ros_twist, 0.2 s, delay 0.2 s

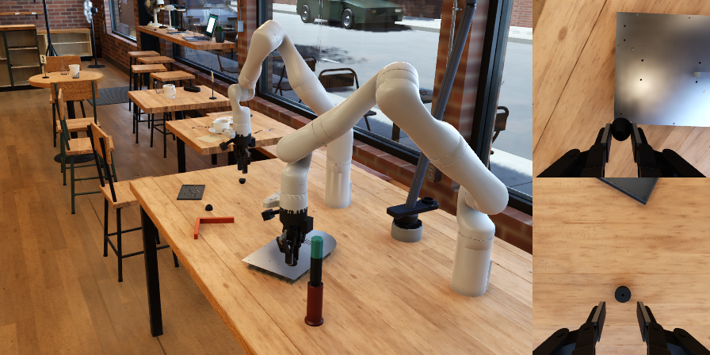R 291 -687 835, 0 0 -100, 0 -100 0, 42. L 488 94 855, 0 0 -100, -87 -50 0, 26. Camera 1146 1254 1576, -42 -84 -35, -90 44 0

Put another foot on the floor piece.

right_twist: {linear: {x: 0.002, y: -0.004, z: -0.040}, angular: {x: 0.00, y: 0.00, z: 0.00}}
right_gripper: {position: 0.042}
left_twist: {linear: {x: -0.003, y: -0.008, z: -0.060}, angular: {x: 0.10, y: -0.15, z: 0.00}}
left_gripper: {position: 0.000}
